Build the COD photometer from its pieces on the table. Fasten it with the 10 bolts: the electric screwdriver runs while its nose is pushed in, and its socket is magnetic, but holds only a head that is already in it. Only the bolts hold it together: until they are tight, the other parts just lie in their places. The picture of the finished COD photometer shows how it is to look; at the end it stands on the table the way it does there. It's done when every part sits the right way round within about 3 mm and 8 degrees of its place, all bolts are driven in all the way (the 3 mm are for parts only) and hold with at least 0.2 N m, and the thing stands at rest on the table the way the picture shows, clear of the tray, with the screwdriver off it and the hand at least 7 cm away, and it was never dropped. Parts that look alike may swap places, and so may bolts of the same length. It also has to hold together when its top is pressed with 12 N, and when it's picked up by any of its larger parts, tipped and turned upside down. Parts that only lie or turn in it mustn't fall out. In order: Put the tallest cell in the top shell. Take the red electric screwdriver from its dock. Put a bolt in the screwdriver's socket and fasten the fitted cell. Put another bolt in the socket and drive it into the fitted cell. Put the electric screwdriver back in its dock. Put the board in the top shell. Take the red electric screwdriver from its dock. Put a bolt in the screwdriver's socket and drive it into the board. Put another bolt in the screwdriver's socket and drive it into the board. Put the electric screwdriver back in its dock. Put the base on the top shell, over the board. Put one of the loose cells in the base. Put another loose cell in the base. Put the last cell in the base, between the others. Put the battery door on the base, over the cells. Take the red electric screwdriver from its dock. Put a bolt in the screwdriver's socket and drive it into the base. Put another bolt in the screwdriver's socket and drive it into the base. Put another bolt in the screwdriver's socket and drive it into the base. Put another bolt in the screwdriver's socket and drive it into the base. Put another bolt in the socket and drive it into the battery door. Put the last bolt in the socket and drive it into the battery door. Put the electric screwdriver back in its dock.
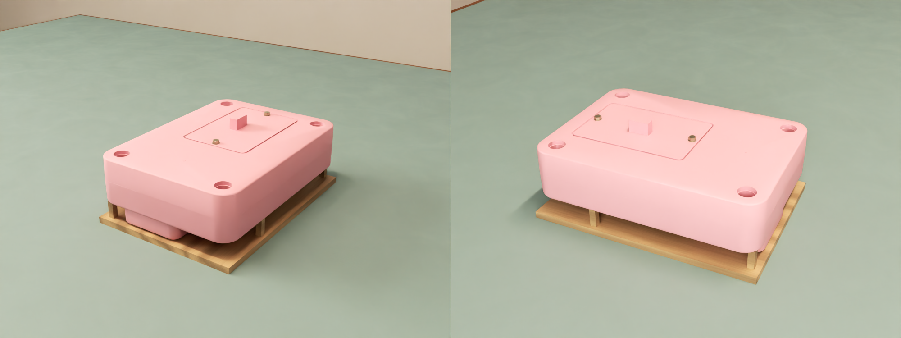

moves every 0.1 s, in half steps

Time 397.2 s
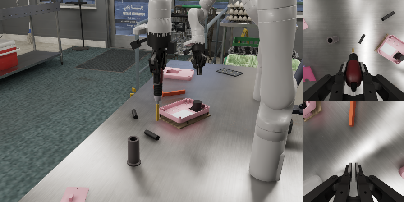C524 R568627644503592462458536583008e600491643 L504583481500600501532499595029e572474452

R562502586517542485500 L433496415500482500500
R563504584517542485500 L433494415499482502500
R564504583517542485500e511494496 L439494423499482502500
R568508581516544487505 L447496432499484502500
R571508578516544490500 L461498450500490500500
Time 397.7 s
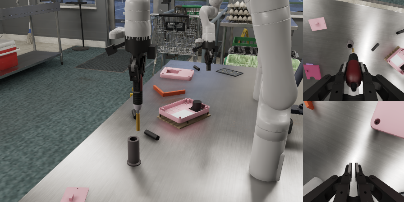C524 R586629666502597474499526597008e605489644 L488583461499600501517499598029e563476452

R574508578516544490500 L475498470500494500500
R574508578518542491500 L489496488
R573510575518542491500 L495498496
R575512573516544493497
R576514572515544494500
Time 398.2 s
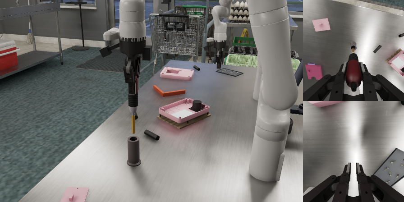C524 R605631686501599487538511592013e610489648 L486582458499600501516499599029e561477451

R576514572515544497500
R574514570515544497500
R569514564514540499500
R558514552511534499500e510512526
R544510538508524499500
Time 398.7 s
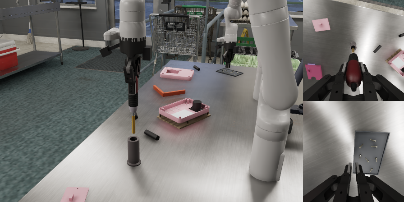C524 R622635701500600497566502575010e614492656 L486582458499600501516499599029e561477451

R527506524506514499500
R513502513504506501500
R506502502503502500500
hold
hold
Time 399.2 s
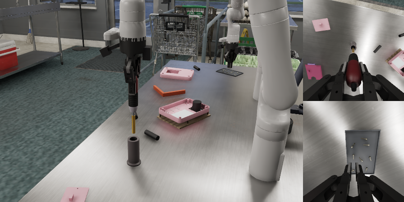C524 R626636704500600500571500570010e615493657 L486582458499600501516499599029e561477451

hold
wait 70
L500500500
R499512502 L500512500
R499526502500498500500 L500530500
R501536498498496499500 L500552500
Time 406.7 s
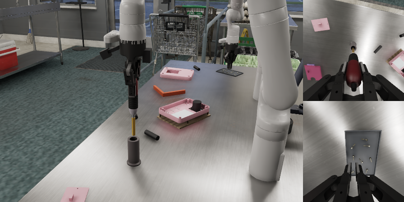C524 R626638705500600500571499570010e615494659 L486585458499600501516499599029e560477452

R501536498500496500500 L500566500
R500528500 L503574500
R500518500500498500500 L502570501
R497510500 L500558500
R500510500 L500540500
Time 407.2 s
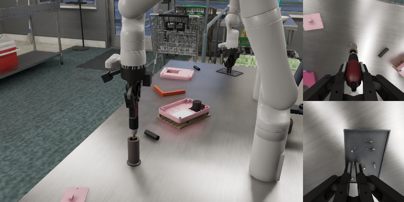C524 R625644705501600500569500572010e615498664 L486603458499600501516499599029e552480453

L501526498
R500502500500500500490 L500518500
L500514500
L500512500
hold
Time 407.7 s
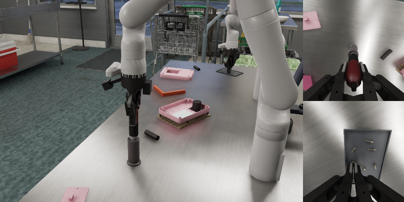C524 R625645705501600500569500572002e615498664 L486608458499600501516499599029e549481454

hold
hold
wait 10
L503502500500500497526
hold
hold
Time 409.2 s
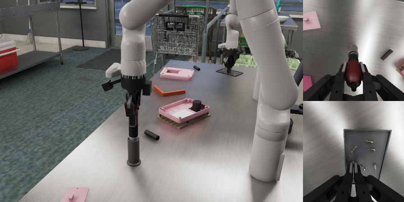C524 R625645705501600500569499572002e615498664 L486609458499600501516499599035e549481454

hold
L500500500500500500500
hold
L500492500
L500476500
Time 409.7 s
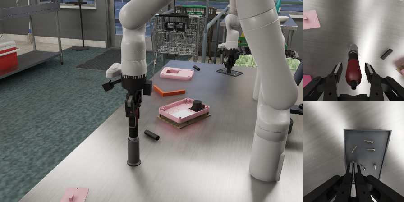C524 R625645705501600500569499572002e615498664 L486608458499600501516499599056e549481454

L499456502
L499440502
L498438499
L498452499
L500472500
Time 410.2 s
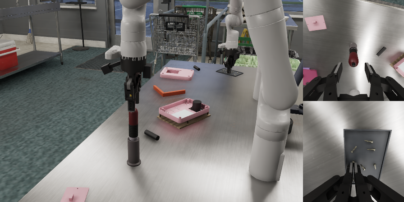C524 R625645705501600500569499572002e615498664 L486595458499600501516499599056e556478452

L499486502
hold
L500500500
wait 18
L500500500500500500503
L504496488500500500503
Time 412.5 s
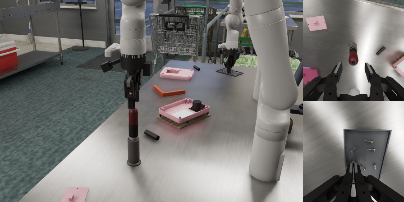C524 R625645705501600500569499572002e615498664 L486594458499600501516499599056e556478452

L511492470500500500495
L520490444
L529490426500502500490
L534494410
L538496402500502500495
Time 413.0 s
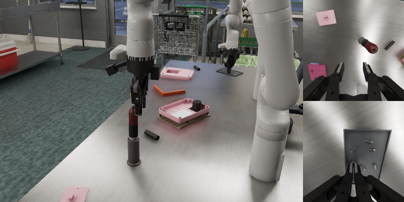C524 R625645705501600500569499572002e615498664 L493592440499600501517500599042e562476448

L540502399
L541504402498502499496
L538512402
R501502498 L538516402498502499495
L538520399
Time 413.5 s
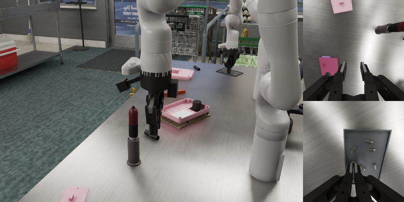C524 R625645705501600500569499572002e615498664 L502594417499600500519500598035e566475442

L538526402500502500496
L537530404
L537534406498502499497
L536536408
R500502500 L534540410498502499500
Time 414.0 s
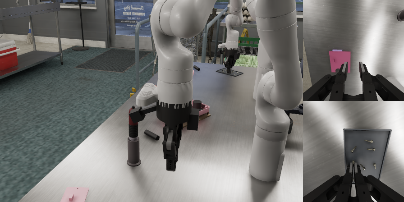C524 R626645705501600500569499572002e615498664 L513603390500600500521500598029e560477434

L534542410
L535546412499502502500
L535550412
L534552414498502499500
L530550421498502499500
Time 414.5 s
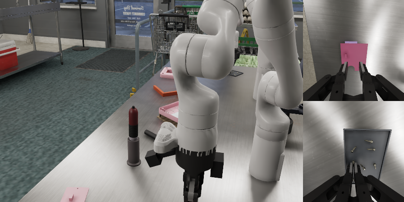C524 R626645705501600500569500572002e615498664 L522616367501600500523500597029e552483419

L524548432
L519538451
L511526468
L504512485
hold
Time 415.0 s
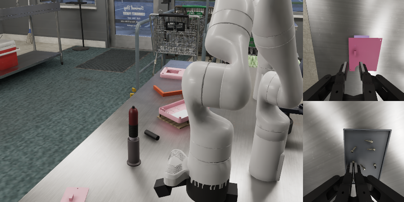C524 R626645705501600500569499572002e615498664 L525623357501600499523500597029e548488408

L500500500
hold
hold
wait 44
L499508502
L497524503500502500500
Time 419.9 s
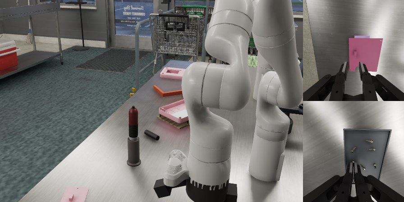C524 R626645705501600500569499572002e615498664 L525624357500600499523501597029e548488408

L499544507
L499558507
L498558506
L499550507
L500536503e484516485
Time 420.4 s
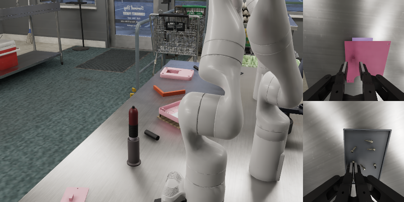C524 R626645705501600500569500572002e615498664 L525638359501600499523501597029e543494402

L502528501
L500522500
L500520500
L500516500
L499508502
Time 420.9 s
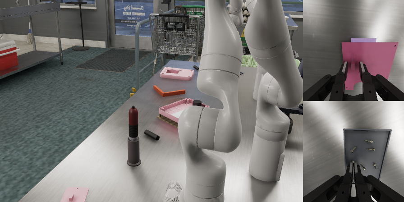C524 R626645705501600500569499572002e615498664 L525643359501600499523501597029e540497399

L498500499
L500500500502500501472
hold
hold
hold
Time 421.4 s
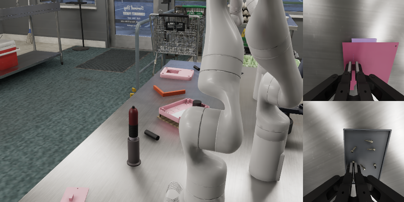C524 R626645705501600500569499572002e615498664 L525643359500600500523500597008e540497398

hold
hold
hold
L500500500500500500500
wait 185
L500492500
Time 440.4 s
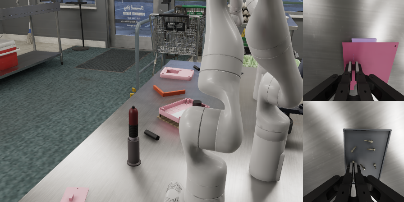C524 R626645705501600500569499572002e615498664 L525643359500600500523500597007e540497398

L500484500
L498470499
L500458500
L499450504
L499448514500498500500
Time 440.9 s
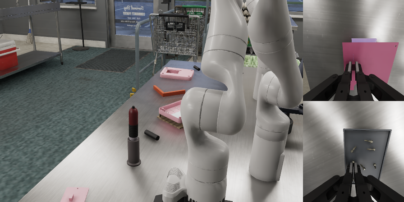C524 R626645705501600500569499572002e615498664 L525634360500600499523501597007e544492403

L497462536501494498500
L495474557501492498500
L490486579501490498500
L488486591498486499500
L490488602498486499500
